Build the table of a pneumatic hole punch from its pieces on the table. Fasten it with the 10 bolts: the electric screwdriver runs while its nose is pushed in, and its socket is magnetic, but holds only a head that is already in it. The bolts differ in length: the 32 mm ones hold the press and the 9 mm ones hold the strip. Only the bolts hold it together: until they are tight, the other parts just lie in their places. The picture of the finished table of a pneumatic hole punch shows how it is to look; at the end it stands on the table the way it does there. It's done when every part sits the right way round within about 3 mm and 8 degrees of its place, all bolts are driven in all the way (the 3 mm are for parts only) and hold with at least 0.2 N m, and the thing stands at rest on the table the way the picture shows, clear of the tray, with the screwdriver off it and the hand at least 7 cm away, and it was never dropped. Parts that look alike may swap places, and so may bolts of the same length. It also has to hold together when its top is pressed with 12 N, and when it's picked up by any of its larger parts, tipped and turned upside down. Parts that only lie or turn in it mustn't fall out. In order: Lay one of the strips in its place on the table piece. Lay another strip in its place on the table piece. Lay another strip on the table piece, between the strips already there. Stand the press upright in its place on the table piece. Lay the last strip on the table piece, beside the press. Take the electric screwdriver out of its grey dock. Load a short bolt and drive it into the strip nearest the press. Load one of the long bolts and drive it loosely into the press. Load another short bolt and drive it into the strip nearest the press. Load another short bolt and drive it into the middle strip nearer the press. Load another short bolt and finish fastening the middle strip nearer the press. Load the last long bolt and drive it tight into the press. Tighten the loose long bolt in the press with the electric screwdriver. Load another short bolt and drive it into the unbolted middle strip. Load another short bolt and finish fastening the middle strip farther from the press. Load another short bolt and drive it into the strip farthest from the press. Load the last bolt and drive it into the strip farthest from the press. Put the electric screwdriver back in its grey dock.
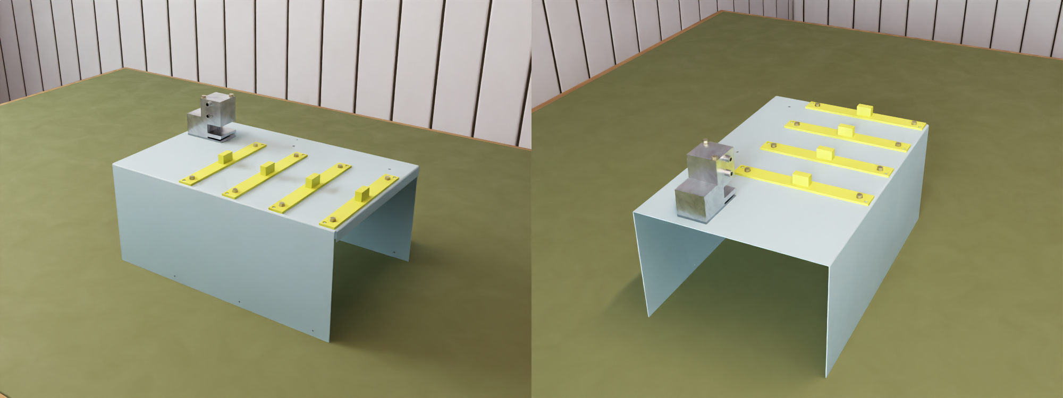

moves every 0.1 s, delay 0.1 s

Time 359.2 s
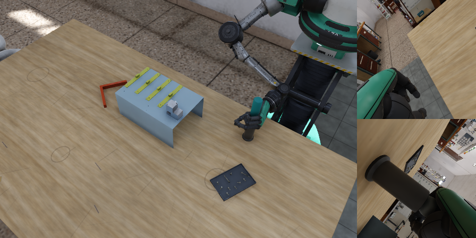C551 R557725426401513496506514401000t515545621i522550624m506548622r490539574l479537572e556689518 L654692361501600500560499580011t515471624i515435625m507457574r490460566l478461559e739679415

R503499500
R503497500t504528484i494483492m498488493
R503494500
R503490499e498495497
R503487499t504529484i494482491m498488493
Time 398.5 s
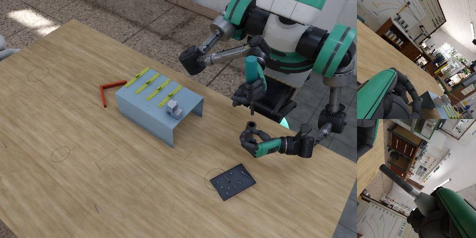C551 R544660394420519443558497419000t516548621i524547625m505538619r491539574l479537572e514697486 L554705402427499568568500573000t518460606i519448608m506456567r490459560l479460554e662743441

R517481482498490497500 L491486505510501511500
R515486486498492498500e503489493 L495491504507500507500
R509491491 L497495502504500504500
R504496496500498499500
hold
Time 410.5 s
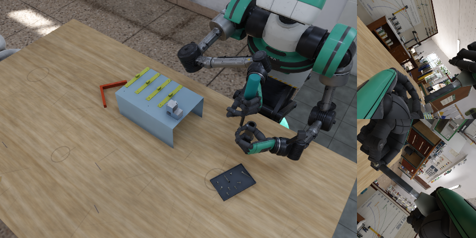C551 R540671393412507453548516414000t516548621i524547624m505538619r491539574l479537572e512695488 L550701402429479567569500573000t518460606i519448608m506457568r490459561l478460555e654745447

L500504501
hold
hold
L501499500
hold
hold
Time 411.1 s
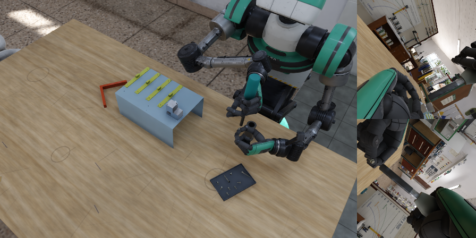C551 R540671393412507453548516414000t516548621i524547624m505538619r491539574l479537572e512695488 L550703402429479567569500572000t518460606i519448608m506457569r490459561l478460555e654746448

R500498500
hold
R500497500
R500496500
R500495500500498499500
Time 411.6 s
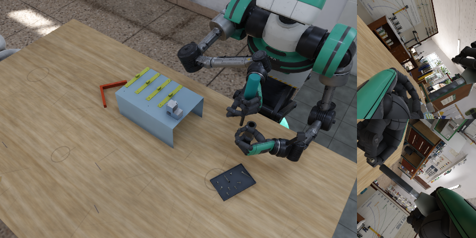C551 R539671393412507453548516414000t516548621i524547624m505538619r491539574l479537572e512695487 L550703402429479567569500572000t518460606i519448608m506457569r490459561l478460555e654746448

R501494499500495499500t514530480
R501493497500492499500 L500498501
R501495496500488500500 L499495501
R500498496500486500500t514530481 L499492500
R499499497501487499500 L500491500
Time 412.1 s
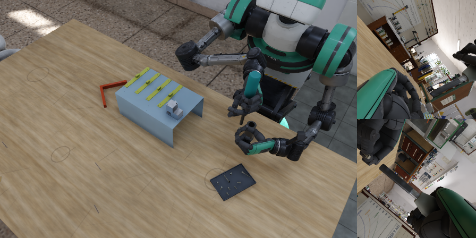C551 R540669391419506441559516421000t516548621i524547624m505538619r491539574l479537572e510695490 L550702402429479567569500572000t518460606i519448608m506457569r490459561l478460555e654746447

R499498497500491499500 L500492501
L500495501
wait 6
Lm500499499r500499499
Ll501500499
hold
hold
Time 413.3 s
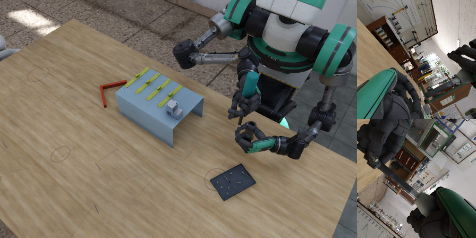C551 R540669390426506433567515427000t516548621i524547624m505538619r491539574l479537572e507696494 L550699402429479567569500572000t518460606i519448608m506456568r490458560l479460555e654745446

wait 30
R500499501501502499500
R499501503502508499500
R498504504502515499500
R498506505501518499500
R498505505501517500500
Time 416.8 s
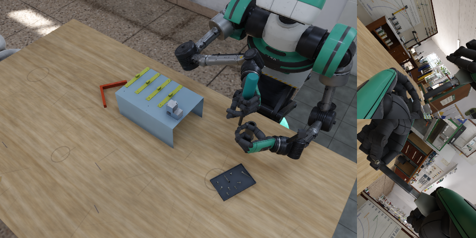C551 R539670391418508444557516419000t516548621i524547624m505538619r491539574l479537572e509695491 L550699402429479567569500572000t518460606i519448608m506456568r490458560l479460554e654745446

R499503504501510500500
hold
R500500502
hold
R501500501
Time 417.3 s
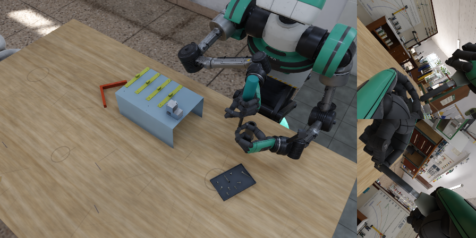C551 R538672393411508454546517413000t516548621i524547624m505538619r491539574l479537572e513695487 L550699402429479567569500572000t518460606i519448608m506456568r490458560l479460554e654745446

R501500501500499499500
R502500500500497499500
R501499501500497499500
R500499503500503499500
R499499504500508499500
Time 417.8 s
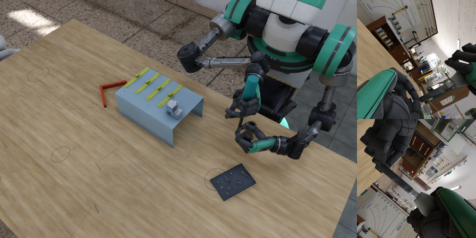C551 R538672393413508452549516414000t516548621i524547625m505538619r491539574l479537572e512696488 L550699402429479567569499572000t518461606i519448608m506456568r490458560l479460554e654745446

R501499502501504499500i490475485
R502500500501498499500
hold
Rt514529481
hold
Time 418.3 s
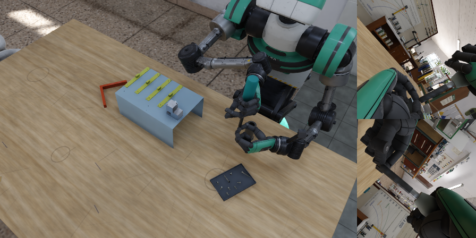C551 R538672393411508455546516413000t516548621i524547625m505538619r491539574l479537572e513696487 L550699403429479567569499573000t517461606i519448608m506456568r490458560l479460554e654745446

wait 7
Lm500500501r500500501l500500501
L501501500
L501502500
L501504500t500498499
R500498501 L500506501
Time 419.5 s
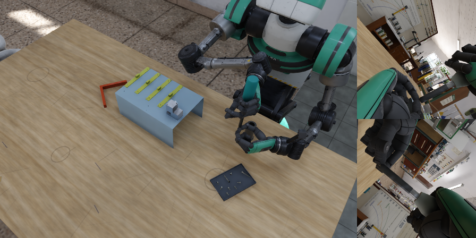C551 R538672393411508455546516413000t516548621i524547625m505538619r491539574l479537572e513696487 L550700402429479567569500573000t518461606i519448608m506456568r490458561l479460555e654745446

L500507501
Ri490474484 L500506501
hold
L501501501
hold
